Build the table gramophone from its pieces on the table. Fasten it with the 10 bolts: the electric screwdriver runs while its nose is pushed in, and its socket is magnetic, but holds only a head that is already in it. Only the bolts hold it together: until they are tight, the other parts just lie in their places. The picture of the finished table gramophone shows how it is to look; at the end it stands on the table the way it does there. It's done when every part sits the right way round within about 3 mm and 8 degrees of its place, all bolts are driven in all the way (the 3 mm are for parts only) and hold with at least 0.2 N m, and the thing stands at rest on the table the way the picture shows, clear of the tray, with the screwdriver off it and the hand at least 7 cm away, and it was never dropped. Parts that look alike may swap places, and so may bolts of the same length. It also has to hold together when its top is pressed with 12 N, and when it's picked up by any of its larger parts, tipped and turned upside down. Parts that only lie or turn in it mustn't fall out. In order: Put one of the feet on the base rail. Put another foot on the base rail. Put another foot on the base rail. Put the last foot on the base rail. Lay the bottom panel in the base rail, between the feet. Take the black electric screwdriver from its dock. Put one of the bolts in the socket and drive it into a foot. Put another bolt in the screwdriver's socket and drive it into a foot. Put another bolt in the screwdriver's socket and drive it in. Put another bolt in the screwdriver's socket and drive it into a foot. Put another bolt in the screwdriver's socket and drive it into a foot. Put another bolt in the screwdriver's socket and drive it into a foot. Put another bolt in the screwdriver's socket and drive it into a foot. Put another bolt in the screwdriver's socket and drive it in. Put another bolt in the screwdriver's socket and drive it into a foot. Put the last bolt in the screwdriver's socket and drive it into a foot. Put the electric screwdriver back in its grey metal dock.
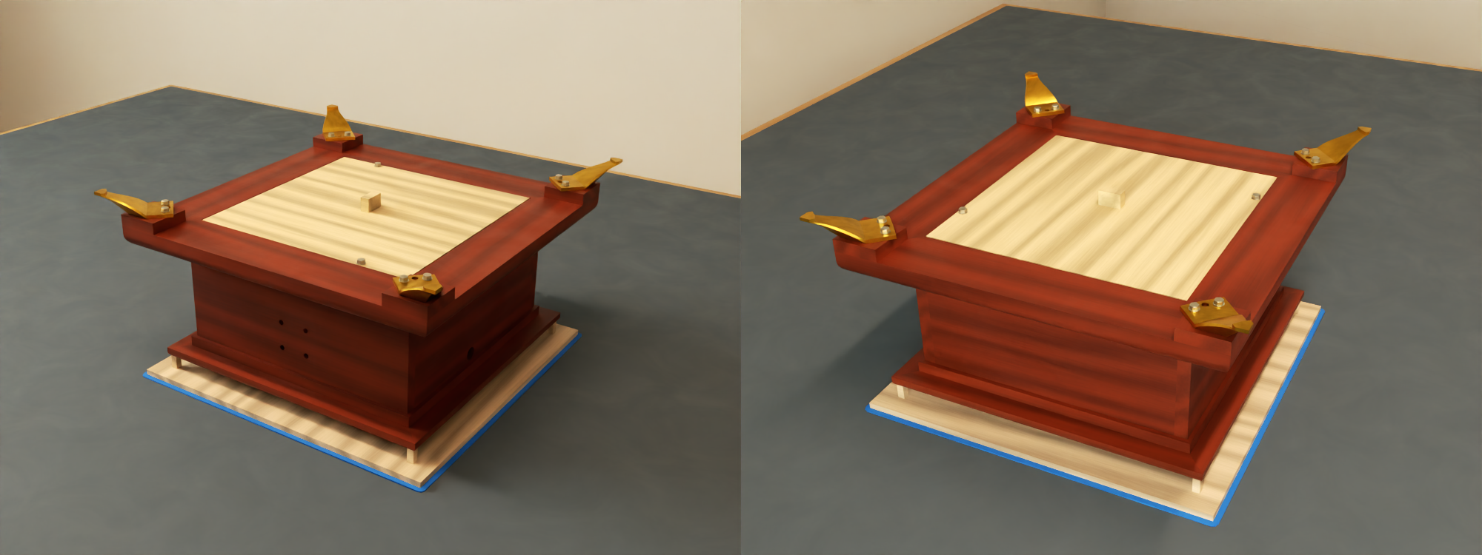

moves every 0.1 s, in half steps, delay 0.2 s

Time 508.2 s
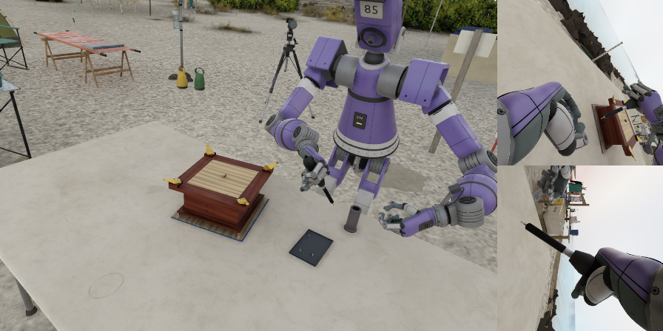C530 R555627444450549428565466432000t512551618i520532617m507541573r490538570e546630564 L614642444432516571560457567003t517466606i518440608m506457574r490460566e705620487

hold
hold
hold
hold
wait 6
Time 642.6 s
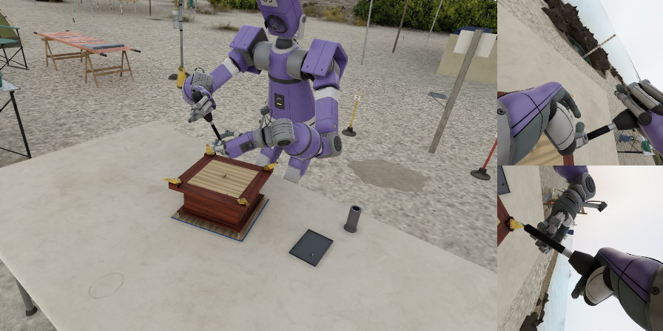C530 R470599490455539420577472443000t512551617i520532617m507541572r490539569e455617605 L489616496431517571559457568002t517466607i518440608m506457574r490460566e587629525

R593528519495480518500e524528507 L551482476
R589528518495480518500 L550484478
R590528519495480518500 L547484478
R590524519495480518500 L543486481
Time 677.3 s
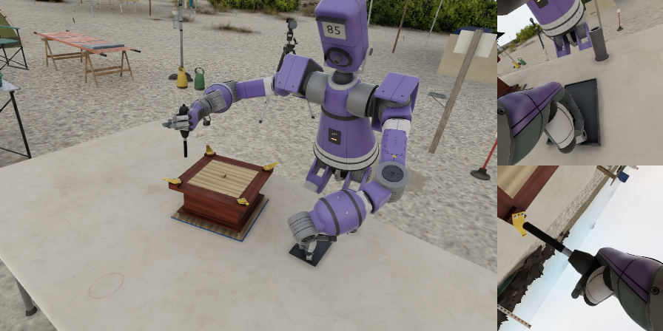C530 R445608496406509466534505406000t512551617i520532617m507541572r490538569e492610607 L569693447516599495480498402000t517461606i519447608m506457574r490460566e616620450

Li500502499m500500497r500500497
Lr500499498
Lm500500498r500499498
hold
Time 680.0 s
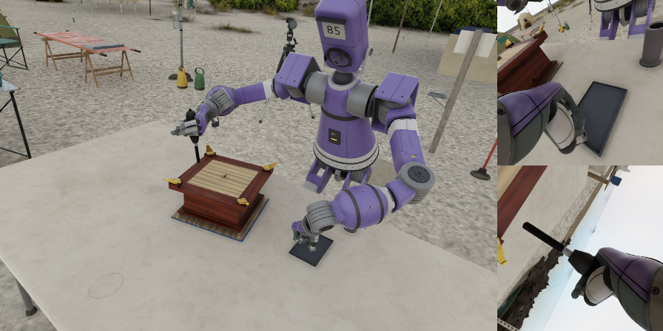C530 R455609483410523464538503408000t512551617i520532617m507541572r490538569e489615595 L565684446517599495540489409000t518461606i519448608m506457568r490459561e630617446

R540502449504496484500 L485482498493432505500
R540500449504496484500 L485482498494432506500
R539502448505494482500 L485480498498434508500e545486502
R536506449504494481500 L485478498500434512500
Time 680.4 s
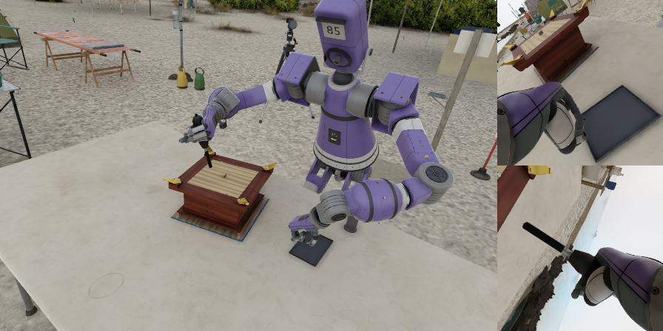C530 R464610472414534461542502409000t512551617i520532617m507541572r490538569e488618582 L562680446515599497580486441000t518461606i519448608m506457568r490459561e642616445

R537508452503496483500 L485480498504434514500
R538512453504494484500 L487482499506434513500
R538510453504494484500 L486478497506432513500
R537514455502494485500 L486478497508434514500
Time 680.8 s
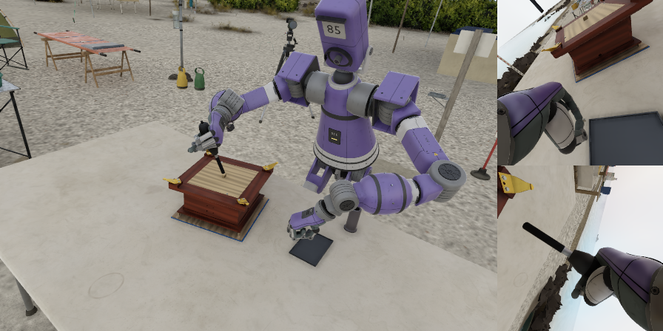C530 R472612461421545459545499411000t512551617i520532617m507541572r490538569e489619569 L559675445507600504599493487000t518461606i519448608m506457568r490459561e650614446

R537518455502494485500 L483476497512436516500
R536518456504494484500 L485476498518438517500
R535518455504494484500 L485476498524440518500
R533518454502494485500 L486478497529442521500e510516510
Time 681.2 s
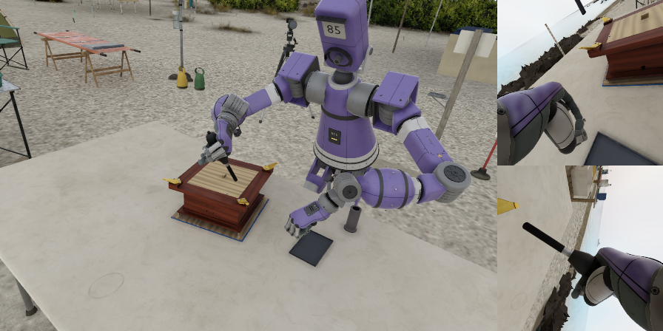C530 R479616452427553457548496413000t512551617i520532617m507541572r490538569e492621558 L555671445495599511596502529000t518461606i519448608m506457568r490459561e655616448

R533520454502494485500 L484478496533446523500
R533520454503494483500 L484476496536448525500
R533518454503494483500 L484476496541452526500
R533520454503494486500 L482478495544458528500
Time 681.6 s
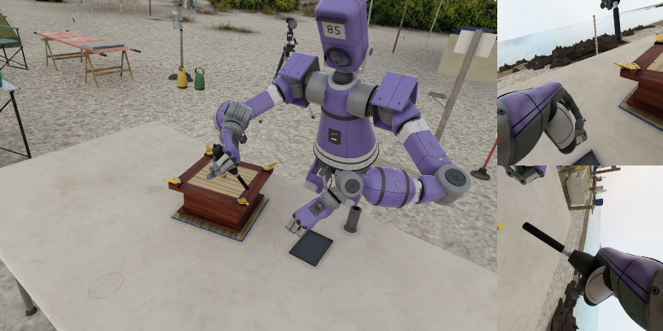C530 R488621440437563455552492415000t512551617i520532617m507541572r490538569e496622549 L550664445469591527570503571000t518461606i519448608m506457568r490459561e658620450

R535520455503494486500 L482480495548464532500
R533520459502494485500 L484482496549472535500
R528516467502496488500 L486482497551476536500
R522512473500496491500 L483482497550480538500e513514514
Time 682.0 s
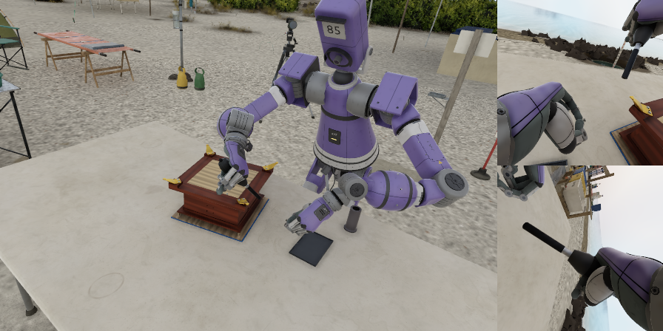C530 R496626430446571454554488417000t512551617i520532617m507541572r490538569e501622540 L546659444440569542547488587000t518461606i519448608m506457568r490459561e661625454

R515508481501496494500 L479482497548482537500t499498500
R509506489500498496500 L476482498542486531500
R506502494 L469480498529490521500
R503500499501500498500 L465476496515494513500t500499499
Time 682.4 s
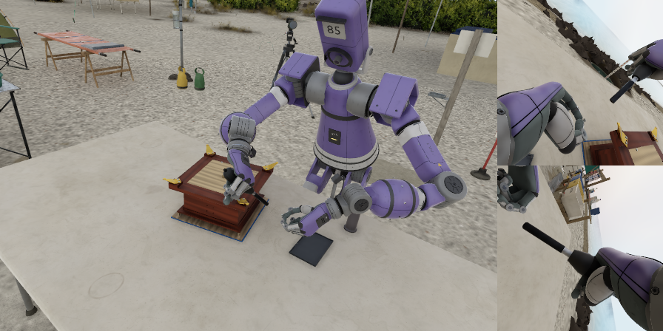C530 R500629425451574454556486418000t512551617i520532617m507541572r490538569e504621535 L541653444420532550540467585000t518461606i519448608m506457568r490459561e663628457

L467476497506496506500i500503498
L471480498
L483488497
L494494499
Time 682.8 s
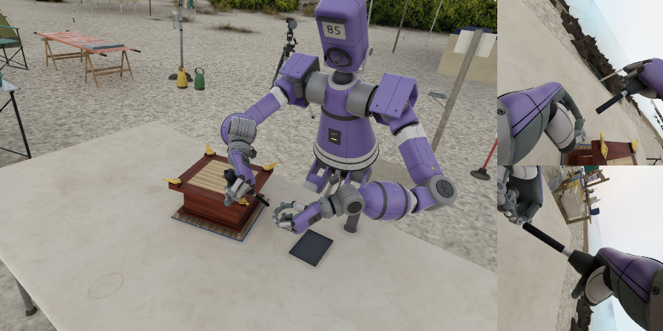C530 R500630424452574454556485418000t512551617i520532617m507541572r490538569e505621534 L534648443416520550540461583000t517461606i519448608m506457568r490459561e657632458

hold
hold
hold
hold
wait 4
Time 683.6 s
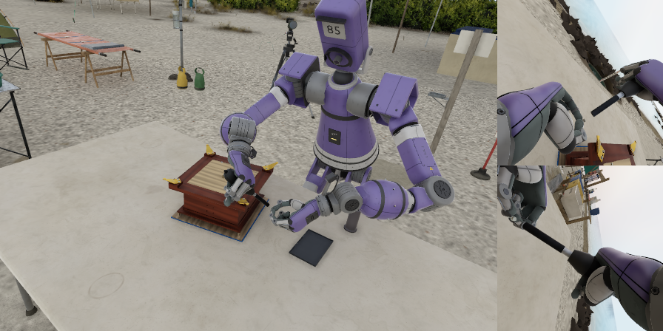C530 R500630424452574454556485418000t512551617i520532617m507541572r490538569e504622534 L532647443415520550540461583000t517461606i519448608m506457568r490459561e655633458

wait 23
L500498500497496498500
L497496501490490497500
L497496501487486495500
L498494499485484494500t501499500
L498494499485484494500
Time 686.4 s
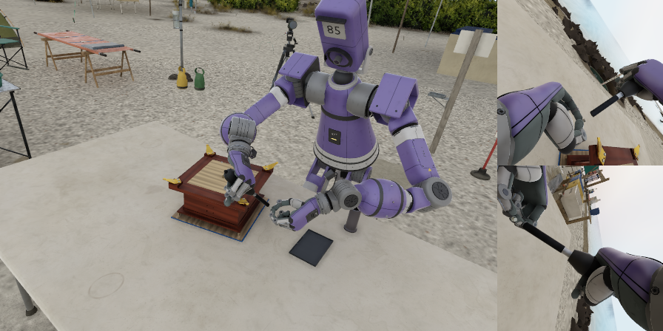C530 R500630424452574454556485418000t512551617i520532617m507541572r490538569e504622534 L532646443414524545535464587000t517461606i519448608m506457568r490459561e655635459

L498496499487486495500
L498496499490490497500
L500498500494494499500
hold
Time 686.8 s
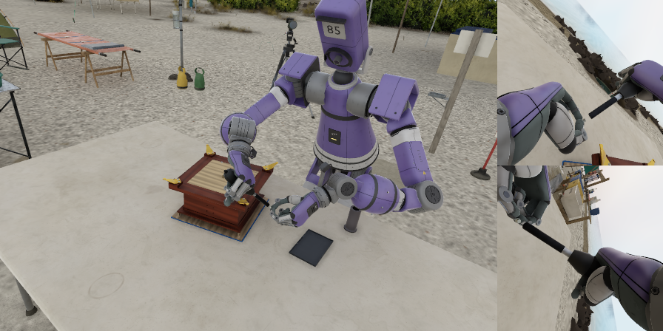C530 R500630424452574454556485418000t512551617i520532617m507541572r490538569e504622534 L531646442411531532524472593000t518461606i519448608m506457568r490459561e652640463

hold
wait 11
Lt499499500
hold
hold
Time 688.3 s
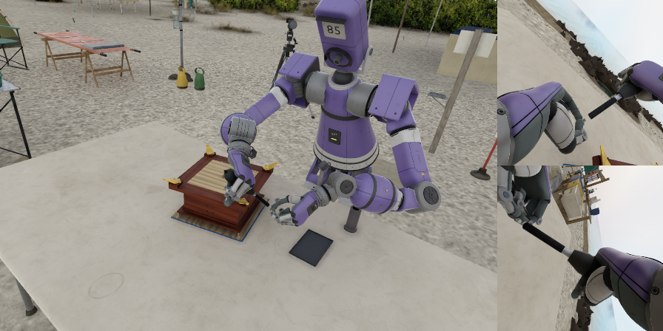C530 R500630424452574454556485418000t512551617i520532617m507541572r490538569e504622534 L531645442410532530522474594000t518461606i519448608m506457568r490459561e652641464

hold
hold
Lt500498499
hold
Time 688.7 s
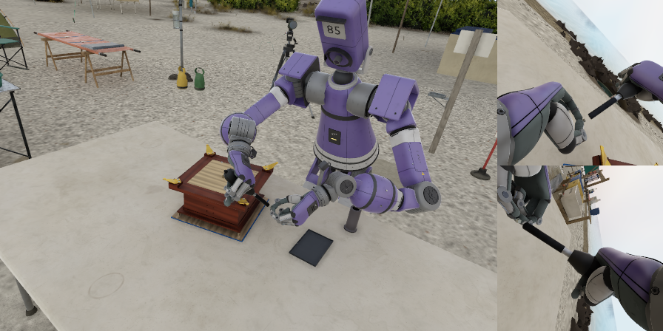C530 R500630424452574454556485418000t512551617i520532617m507541572r490538569e504622534 L531645442410532530522474594000t517461606i519449608m506457568r490459561e652641464

hold
Lt501498499i500501500
hold
hold
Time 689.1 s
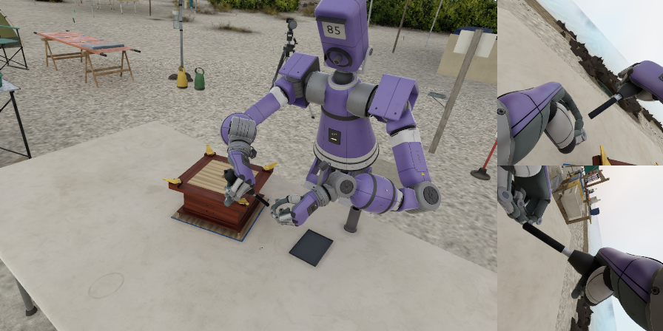C530 R500630424452574454556485418000t512551617i520532617m507541572r490538569e504622534 L531645442410532530522474594000t517461606i519449607m506457568r490459561e652641464

hold
hold
hold
hold
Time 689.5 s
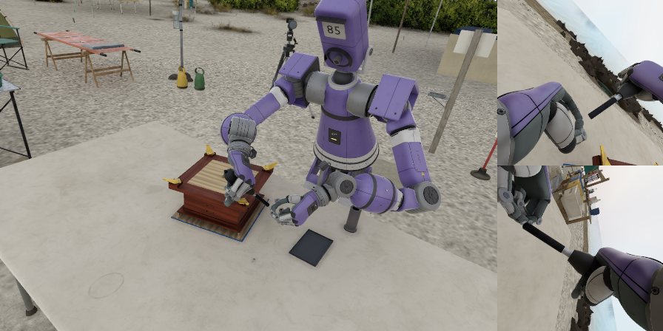C530 R500630424452574454556485418000t512551617i520532617m507541572r490538569e504622534 L531645442410532530522474594000t518460606i519449607m506457568r490459561e652641464

hold
hold
hold
hold
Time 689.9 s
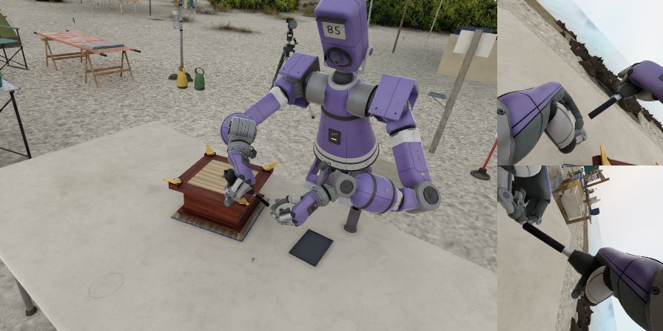C530 R500630424452574454556485418000t512551617i520532617m507541572r490538569e504622534 L531645442410532530522474594000t518460606i519449607m506457568r490459561e652641464

L499498502
L496494502
L495492501498498499500
L496494500
L497496498
L497496498
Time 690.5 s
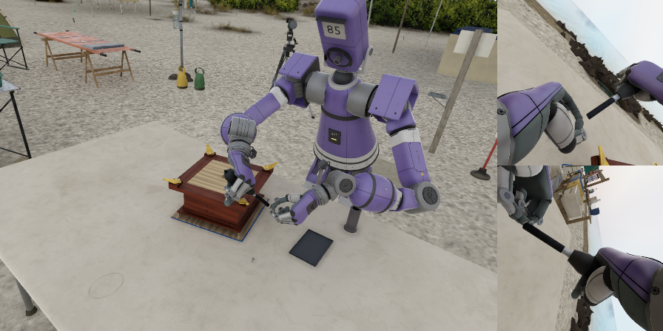C530 R500630424452574454556485418000t512551617i520532617m507541572r490538569e504622534 L530645442410533529521474594000t518460606i519449607m506457568r490459561e651642464

L497496498
L497496498
hold
L497500501
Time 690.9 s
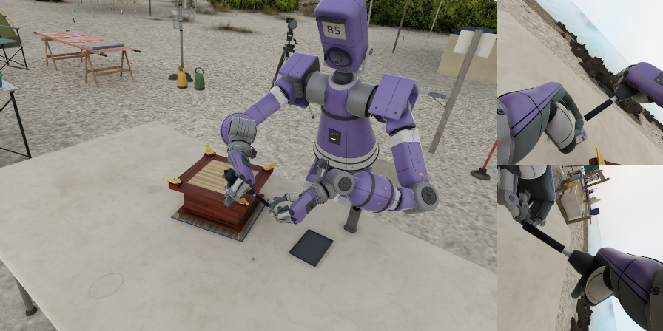C530 R500630424452574454556485418000t512551617i520532617m507541572r490538569e504622534 L530644441410533529521475594000t518460606i519449607m506457568r490459561e650641464

hold
L499500497
hold
L500500500
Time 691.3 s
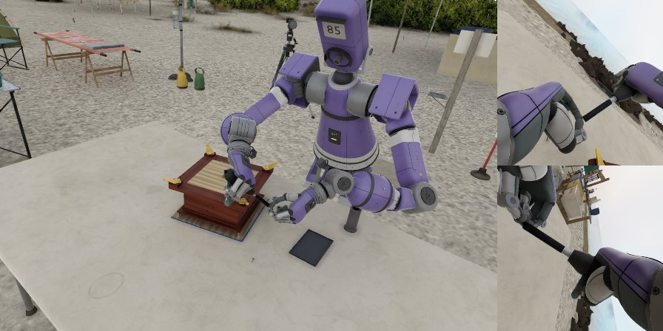C530 R500630424452574454556485418000t512551617i520532617m507541572r490538569e504622534 L529643441410533529521474594000t518460606i519449607m506457568r490459561e649642464

hold
L501500498
L501500498501498498500
L500500500507494495500
L500498504512492491500
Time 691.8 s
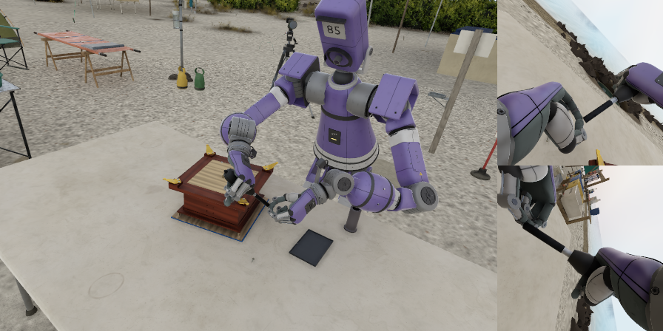C530 R500630424452574454556485418000t512551617i520532617m507541572r490538569e504622534 L529644441410533529521474594000t518460606i519449607m506457568r490459561e649641463

L500498504513492489500e484494491
L501498503513492489500
L501498503512492491500
L499496502508494493500
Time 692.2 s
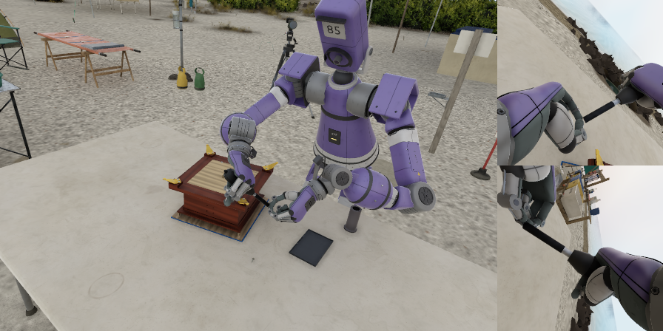C530 R500630424452574454556485418000t512551617i520532617m507541572r490538569e504621534 L529643441411536527515466593000t518460606i519449607m506457568r490459561e647641463

L500498500505496496500
L503504502503498499500
L507508504
L511510504
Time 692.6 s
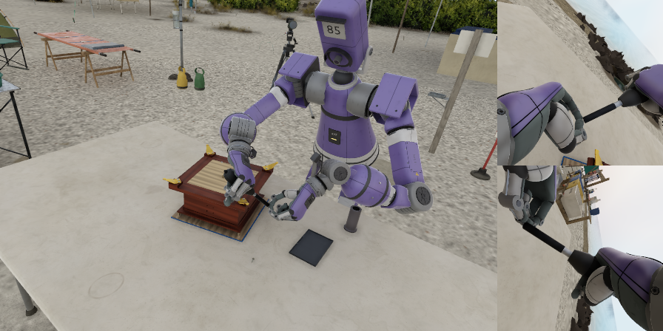C530 R500630424452574454556485418000t512551617i520532617m507541572r490538569e504621534 L529643441411539525508459591000t518460606i519449607m506457568r490459561e644641462

L511512504
L510512503
L509510505
L507506504
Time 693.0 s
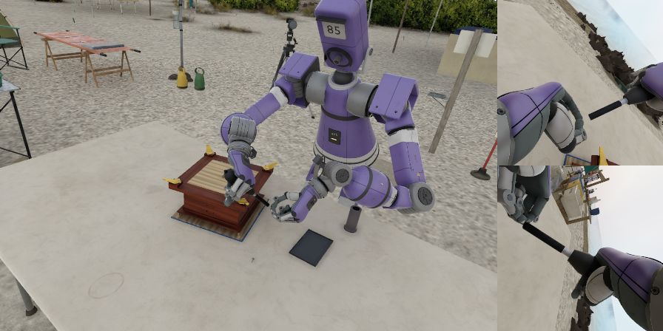C530 R500630424452574454556485418000t512551617i520532617m507541572r490538569e504622534 L531646442411538525508459591000t518460606i519449607m506457568r490459561e646642463

hold
hold
hold
hold
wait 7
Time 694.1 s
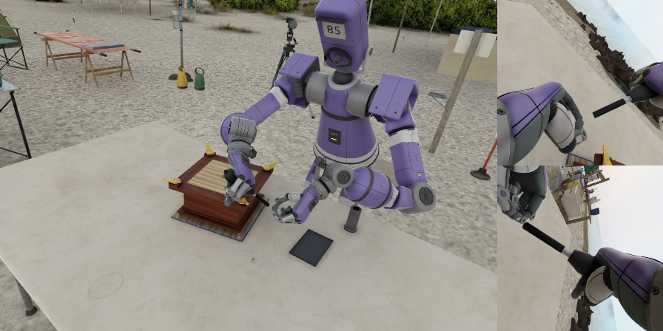C530 R500630424452574454556485418000t512551617i520532617m507541572r490538569e504622534 L532647443411538525508459591000t518460606i519449607m506457568r490459561e648642464

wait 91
R496496502 L498504499497502494500t500499499i500500499r500500501
R492492507 L498510496491506483500t500502500i499496500m500500502r500501503
R483486513 L494518494484512468500t500505501i499492501m500499504r500501505
R477482519 L490526490477516455500t500506501i499492501m500499504
R471478523 L486534488472522447500m500500502e444460461
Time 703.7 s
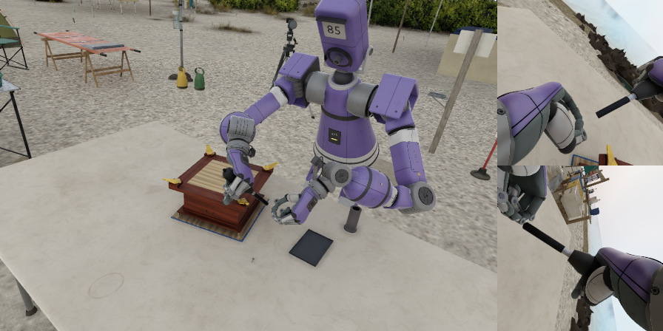C530 R499629425452574454556485418000t512551617i520532617m507541572r490538569e504621534 L532649442416547526508463592000t517461606i519447607m506457569r490460563e646641462

R466474527 L486538488471528446500t500502500m500500502r500500501
R462468531 L486540488469536450500
R461468533 L485542489470542455500m500500502
R462470534 L486544488473550462500
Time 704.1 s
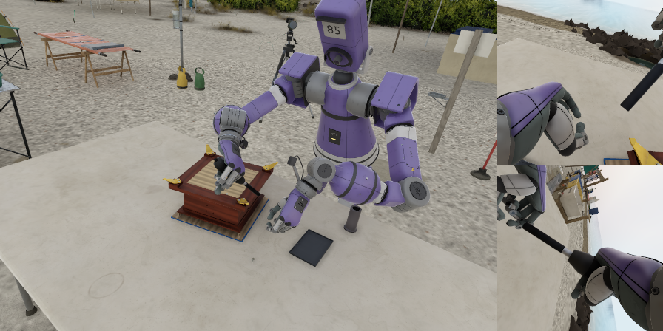C530 R493625430452574454556485418000t512551617i520532617m507541572r490538569e500619538 L530656440441577526512477597003t517466607i518440608m507456573r490460566e635633455

R467476530 L486544488476554470500
R470476524 L486546488478560478500
R476478518 L489546487483564486500e490480490
R481484512 L493544489486564492500
